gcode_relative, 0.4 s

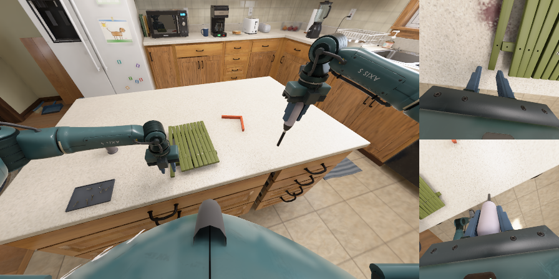R 519 -293 253, 1 0 -100, 3 -100 0, 33. L 431 169 54, 3 0 -100, 18 -98 0, 33. Base. Head 0 45. Camera 111 0 548, 71 0 -71, 0 -100 0

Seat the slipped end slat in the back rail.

T1 G91 G1 X0.0 Y0.0 Z0.0 A0.0 B0.0 C0.0 S0.3
T2 G91 G1 X2.7 Y-5.7 Z-24.4 A0.7 B-3.2 C0.8 S27.9
